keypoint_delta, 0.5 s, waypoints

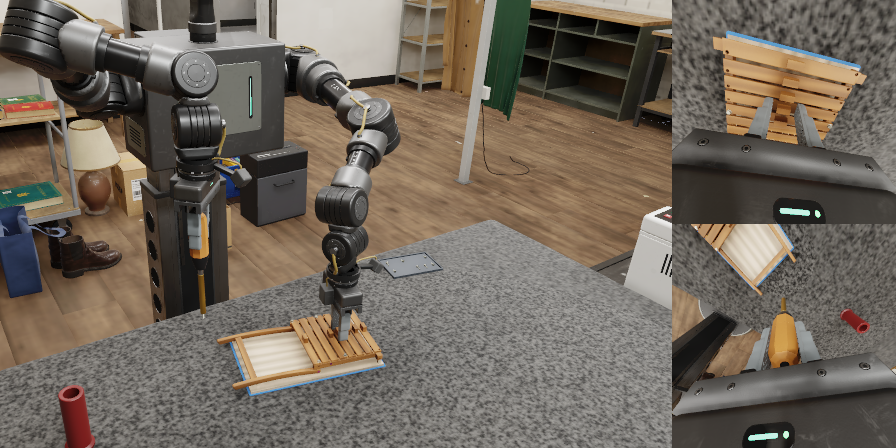R -220 527 989, -3 100 0, -12 0 -99, 31. L 47 784 1084, 0 100 0, 36 0 -93, 32. Base. Camera 829, 2 44 90, 100 -5 0

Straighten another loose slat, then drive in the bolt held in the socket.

R500499500496500470503500532 L500478501 B500500500
